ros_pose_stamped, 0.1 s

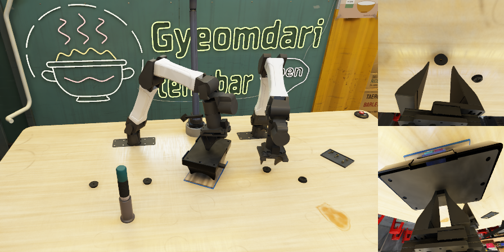R 310 4 121, 11 19 -97, -86 51 0, 17. L 334 249 42, 10 -3 -99, 19 98 0, 52. Camera 1266 -185 761, -86 10 -49, 12 99 1
right_pose: {position: {x: 0.3103, y: 0.0039, z: 0.1210}, orientation: {x: -0.493, y: 0.862, z: 0.055, w: 0.098}}
right_gripper: {position: 0.0172}
left_pose: {position: {x: 0.3341, y: 0.2492, z: 0.0424}, orientation: {x: 0.096, y: 0.994, z: -0.008, w: 0.053}}
left_gripper: {position: 0.0520}

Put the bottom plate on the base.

right_pose: {position: {x: 0.3105, y: 0.0040, z: 0.1245}, orientation: {x: -0.493, y: 0.862, z: 0.057, w: 0.102}}
right_gripper: {position: 0.0072}
left_pose: {position: {x: 0.3342, y: 0.2492, z: 0.0424}, orientation: {x: 0.096, y: 0.994, z: -0.008, w: 0.052}}
